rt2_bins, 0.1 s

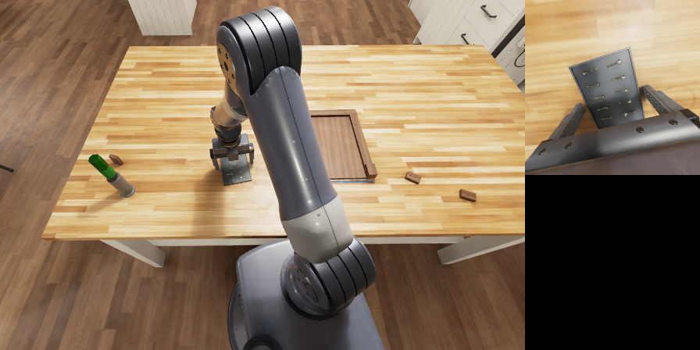R 488 132 776, -1 0 -100, -1 -100 0, 110. Base. Camera 7 139 1480, 50 -11 -86, -22 -98 0

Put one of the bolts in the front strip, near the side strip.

0 128 128 130 128 128 128 1 128 128 128
